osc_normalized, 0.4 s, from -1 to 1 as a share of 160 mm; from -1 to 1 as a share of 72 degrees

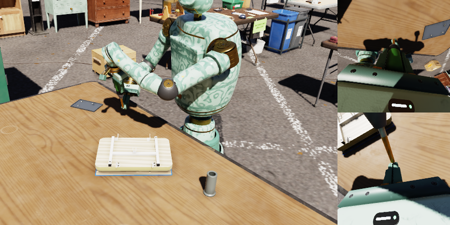R 432 -63 80, 47 57 -67, 76 -65 -1, 2. L 474 -14 212, -24 -29 -93, 31 -93 21, 33. Base. Camera 963 1350 849, -43 -77 -47, -89 46 6

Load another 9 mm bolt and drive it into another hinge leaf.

[0.000, 0.000, 0.000, 0.000, 0.000, 0.000, 1.00, 0.002, 0.002, 0.000, -0.010, -0.017, -0.051, 0.58, 0.000, 0.000, 0.000]
